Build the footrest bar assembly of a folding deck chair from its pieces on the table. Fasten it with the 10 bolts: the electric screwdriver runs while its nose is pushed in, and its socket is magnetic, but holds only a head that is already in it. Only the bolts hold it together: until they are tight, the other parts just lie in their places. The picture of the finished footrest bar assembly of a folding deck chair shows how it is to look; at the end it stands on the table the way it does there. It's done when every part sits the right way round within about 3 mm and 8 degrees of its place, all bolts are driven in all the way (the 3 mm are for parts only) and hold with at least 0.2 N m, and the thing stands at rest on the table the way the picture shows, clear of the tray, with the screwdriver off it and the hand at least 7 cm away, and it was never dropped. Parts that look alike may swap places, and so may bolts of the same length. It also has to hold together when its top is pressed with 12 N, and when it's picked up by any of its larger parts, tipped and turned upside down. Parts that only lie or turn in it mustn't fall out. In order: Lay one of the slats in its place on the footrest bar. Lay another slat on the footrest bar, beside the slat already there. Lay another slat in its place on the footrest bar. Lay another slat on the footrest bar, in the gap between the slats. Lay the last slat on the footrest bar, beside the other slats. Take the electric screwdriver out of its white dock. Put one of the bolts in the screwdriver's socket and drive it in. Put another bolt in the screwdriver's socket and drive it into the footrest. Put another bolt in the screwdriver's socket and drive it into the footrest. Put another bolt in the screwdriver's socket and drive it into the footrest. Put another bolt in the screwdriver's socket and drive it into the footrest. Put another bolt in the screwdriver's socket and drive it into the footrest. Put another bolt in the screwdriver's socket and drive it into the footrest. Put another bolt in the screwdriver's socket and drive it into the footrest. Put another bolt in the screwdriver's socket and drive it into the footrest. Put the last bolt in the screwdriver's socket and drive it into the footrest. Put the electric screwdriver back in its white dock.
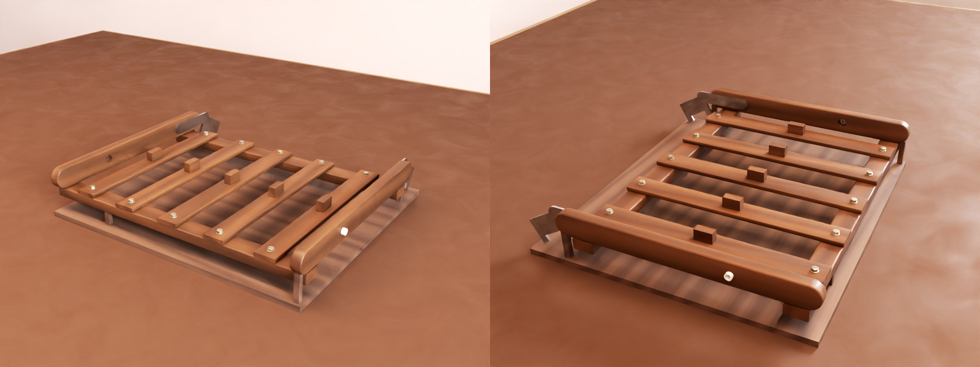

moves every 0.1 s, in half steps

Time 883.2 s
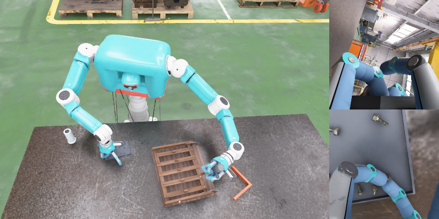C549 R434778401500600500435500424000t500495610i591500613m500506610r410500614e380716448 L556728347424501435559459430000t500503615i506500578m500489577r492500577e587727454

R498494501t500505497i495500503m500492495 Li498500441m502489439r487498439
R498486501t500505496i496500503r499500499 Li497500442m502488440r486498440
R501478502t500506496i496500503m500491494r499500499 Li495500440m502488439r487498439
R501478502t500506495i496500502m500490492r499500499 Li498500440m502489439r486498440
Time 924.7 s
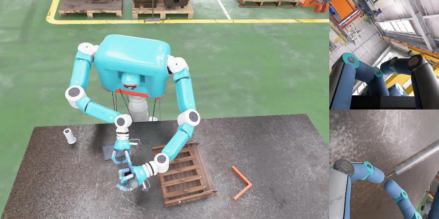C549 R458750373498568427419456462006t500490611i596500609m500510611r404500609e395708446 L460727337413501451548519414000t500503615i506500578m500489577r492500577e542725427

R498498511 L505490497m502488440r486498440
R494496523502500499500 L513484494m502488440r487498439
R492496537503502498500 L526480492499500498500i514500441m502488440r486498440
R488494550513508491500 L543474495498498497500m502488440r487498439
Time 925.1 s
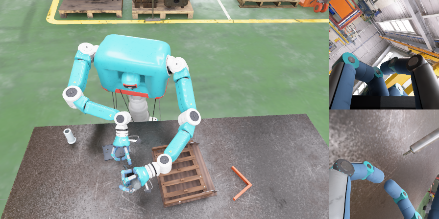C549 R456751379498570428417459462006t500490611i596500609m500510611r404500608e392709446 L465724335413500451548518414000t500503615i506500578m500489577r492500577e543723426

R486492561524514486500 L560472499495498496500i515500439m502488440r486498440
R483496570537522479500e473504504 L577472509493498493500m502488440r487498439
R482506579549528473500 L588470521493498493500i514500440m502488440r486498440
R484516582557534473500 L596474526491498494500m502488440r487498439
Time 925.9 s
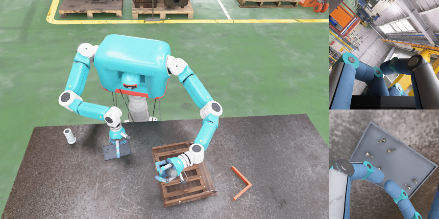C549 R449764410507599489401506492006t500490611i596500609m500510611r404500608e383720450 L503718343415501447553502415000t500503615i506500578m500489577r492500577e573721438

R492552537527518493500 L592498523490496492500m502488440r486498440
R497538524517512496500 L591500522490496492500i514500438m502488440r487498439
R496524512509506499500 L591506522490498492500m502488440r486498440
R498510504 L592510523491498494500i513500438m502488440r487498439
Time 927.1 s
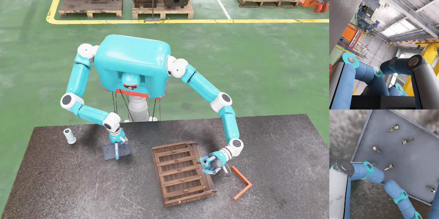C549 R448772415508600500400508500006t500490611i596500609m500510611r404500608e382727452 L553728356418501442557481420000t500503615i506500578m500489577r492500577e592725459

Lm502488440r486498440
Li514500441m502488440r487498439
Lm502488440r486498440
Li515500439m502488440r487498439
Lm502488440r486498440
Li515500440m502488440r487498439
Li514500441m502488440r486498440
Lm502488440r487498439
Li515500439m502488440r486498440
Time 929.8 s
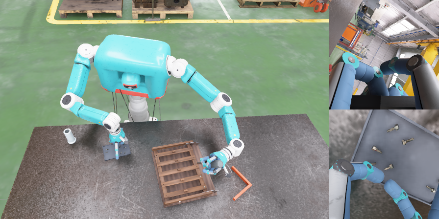C549 R448772415508600500400508500006t500490611i596500609m500510611r404500608e382727452 L554728355418500442557480420000t500503615i506500578m500489577r492500577e591725459

Lm502488440r487498439
Li515500439m502488440r486498440
Lm502488440r487498439
Li515500440m502488440r486498440
Li514500441m502488440r487498439
Lm502488440r486498440
Li515500439m502488440r487498439
Lm502488440r486498440
Lm502488440r487498439
Li514500440m502488440r486498440
Lm502488440r487498439
Li514500438m502488440r486498440
Lm502488440r487498439
Lm502488440r486498440
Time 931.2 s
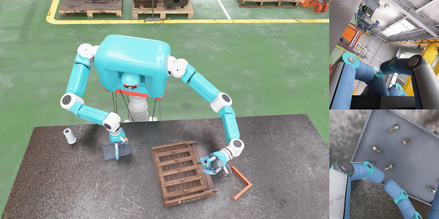C549 R448772415508600500400508500006t500490611i596500609m500510611r404500608e382727452 L554728355418500442557480420000t500503615i506500578m500489577r492500577e591725459

Li514500440m502488440r487498439
Lm502488440r486498440
Li514500438m502488440r487498439
Lm502488440r486498440
Li513500439m502488440r487498439
Lm502488440r486498440
Li516500440m502488440r487498439
Li515500440m502488440r486498440
Lm502488440r487498439
Li513500438m502488440r486498440
Li513500439m502488440r487498439
Li516500440m502488440r486498440
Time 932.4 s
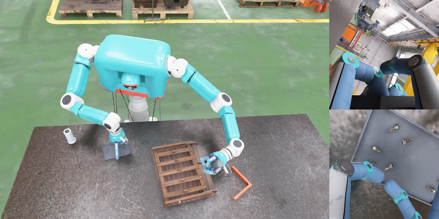C549 R448772415508600500400508500006t500490611i596500609m500510611r404500608e382727452 L554728355418500442557480420000t500503615i506500578m500489577r492500577e591725459

L499494506500500497500i515500440m502488440r487498439
L497492510495500493500m502488440r486498440
L494490516489500491500i513500438m502488440r487498439
L487488526480500485500i513500439m502488440r486498440
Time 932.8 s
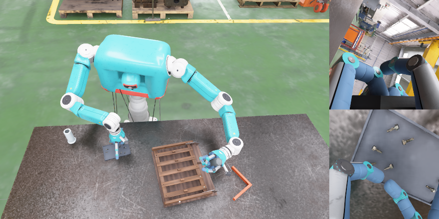C549 R448772415508600500400508500006t500490611i596500609m500510611r404500608e382727452 L553727358419501442556472422000t500503615i506500578m500489577r492500577e592725460

L481486535473500480500i516500440m502488440r487498439
L478486542470500477500i515500440m502488440r486498440
L477492543468500479500m502488440r487498439
L475498542470500477500i513500438m502488440r486498440
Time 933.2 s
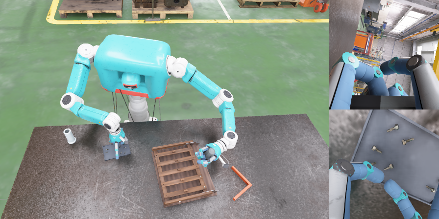C549 R448772415508600500400508500006t500490611i596500609m500510611r404500608e382727452 L547726366419500442549446431000t500503615i506500578m500489577r492500577e596728469

L476500539471500479500i513500439m502488440r487498439
L481502533477500484500i516500440m502488440r486498440
L486506522485502489500i515500440m502488440r487498439
L492504510493502493500m502488440r486498440
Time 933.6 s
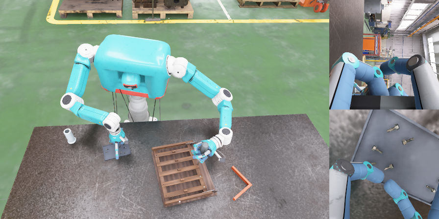C549 R448772415508600500400508500006t500490611i596500609m500510611r404500608e382727452 L544728372419500442542431441000t500503615i506500578m500489577r492500577e597731474

L498500504m502488440r487498439
L500498503i513500438m502488440r486498440
Lm502488440r487498439
Li514500441m502488440r486498440
Li515500439m502488440r487498439
Lm502488440r486498440
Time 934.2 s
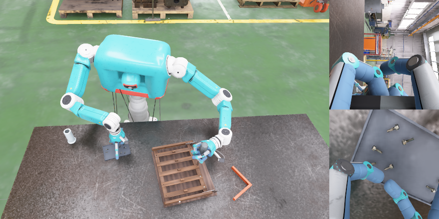C549 R448772415508600500400508500006t500490611i596500609m500510611r404500608e382727452 L543728372418500442542431441000t500503615i506500578m500489577r492500577e597732475

Li514500438m502488440r487498439
Li514500440m502488440r486498440
Lm502488440r487498439
Li514500438m502488440r486498440
Lm502488440r487498439
Li515500440m502488440r486498440
Li513500438m502488440r487498439
Lm502488440r486498440
Li514500441m502488440r487498439
Li515500439m502488440r486498440
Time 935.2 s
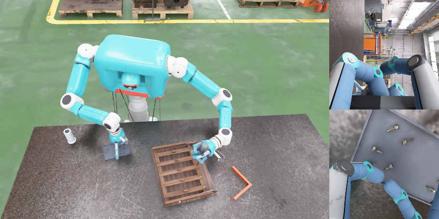C549 R448772415508600500400508500006t500490611i596500609m500510611r404500608e382727452 L543728372418500442542431441000t500503615i506500578m500489577r492500577e597732474

Lm502488440r487498439
Li514500438m502488440r486498440
Li514500440m502488440r487498439
Lm502488440r486498440
Li514500438m502488440r487498439
Li515500439m502488440r486498440
Lm502488440r487498439
Li514500440m502488440r486498440
Lm502488440r487498439
Lm502488440r486498440
Li514500438m502488440r487498439
Lm502488440r486498440
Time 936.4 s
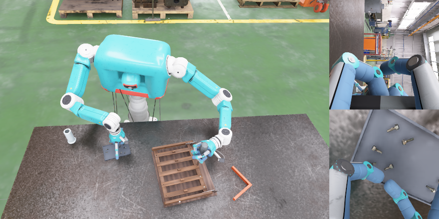C549 R448772415508600500400508500006t500490611i596500609m500510611r404500608e382727452 L543728372418500442542431441000t500503615i506500578m500489577r492500577e597732474

Lm502488440r487498439
Li514500440m502488440r486498440
Lm502488440r487498439
Li514500438m502488440r486498440
Lm502488440r487498439
L501496502i515500440m502488440r486498440
L501498502i513500438m502488440r487498439
L498498501m502488440r486498440
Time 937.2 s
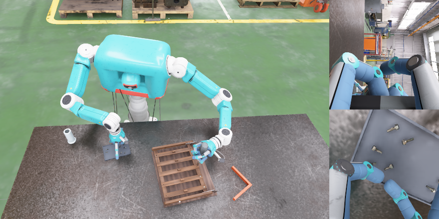C549 R448772415508600500400508500006t500490611i596500609m500510611r404500608e382727452 L544729372418500442542431441000t500503615i506500578m500489577r492500577e597732474

L497498502i514500441m502488440r487498439
L500498503i515500439m502488440r486498440
L500500503m502488440r487498439
Li514500438m502488440r486498440
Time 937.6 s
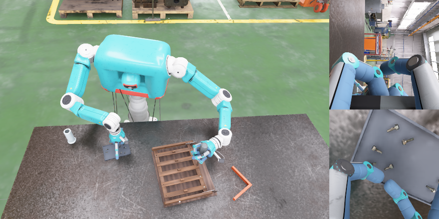C549 R448772415508600500400508500006t500490611i596500609m500510611r404500608e382727452 L543730372418500442542431441000t500503615i506500578m500489577r492500577e596732475

L501498502i514500440m502488440r487498439
L501498502m502488440r486498440
L500498500i514500438m502488440r487498439
Li515500439m502488440r486498440
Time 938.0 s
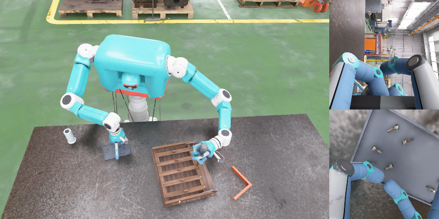C549 R448772415508600500400508500006t500490611i596500609m500510611r404500608e382727452 L543730372418500442542431441000t500503615i506500578m500489577r492500577e596733474

L501498502m502488440r487498439
L502500503i514500440m502488440r486498440
L501500502m502488440r487498439
L501498502m502488440r486498440
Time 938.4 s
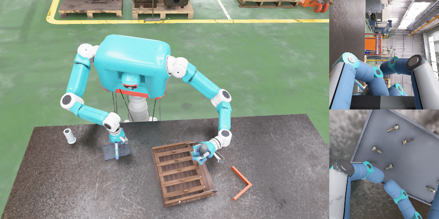C549 R448772415508600500400508500006t500490611i596500609m500510611r404500608e382727452 L544731371418500442542431441000t500503615i506500578m500489577r492500577e596733474

L501498502i514500438m502488440r487498439
Lm502488440r486498440
Lm502488440r487498439
Li514500440m502488440r486498440
Lm502488440r487498439
Li514500438m502488440r486498440
Lm502488440r487498439
Li515500440m502488440r486498440
Li513500438m502488440r487498439
Lm502488440r486498440
Li515500440m502488440r487498439
Lm502488440r486498440
Lm502488440r487498439
Li513500438m502488440r486498440
Lm502488440r487498439
